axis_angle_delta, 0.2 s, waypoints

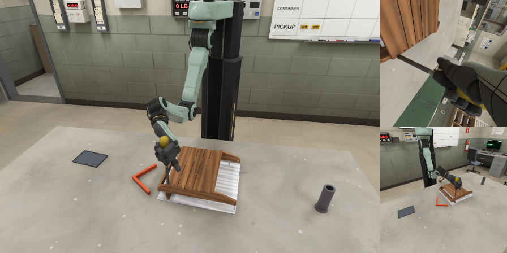R 759 325 222, 91 21 -36, -27 96 -12, 0, tips 80 115 95, 28 41 85, 7 39 84, -15 35 74. Base. Camera 1147 823 768, -64 -56 -53, -65 76 -1

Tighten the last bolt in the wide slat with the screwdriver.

position: 0.0 0.0 -0.4; rotation: -0.15 0.99 -0.03 0.3; thumb: -0.1 -0.1 0.0; index: 0.0 0.0 -0.4; middle: 0.0 0.2 -0.6; ring: 0.0 0.3 -0.5
base: 0.0 0.0 0.0
